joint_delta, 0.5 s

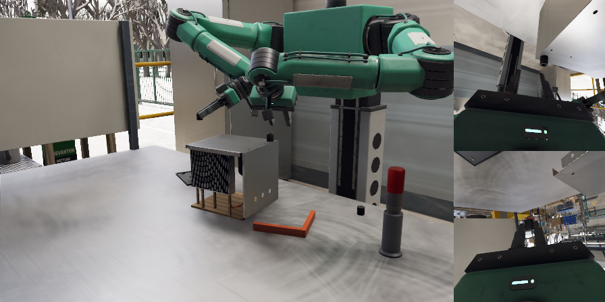R joints 102 22 -123 126 -137 108 -40, 542 -160 247, 73 -46 -50, 53 85 -1, 19. L joints 73 38 -76 93 121 -100 84, 498 129 249, -62 -31 -72, 43 -90 2, 36. Torso joints 670. Camera 1343 864 438, -64 -73 -24, -75 67 -3

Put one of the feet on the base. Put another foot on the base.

R508337487420605483582482 L497637508587432471397500
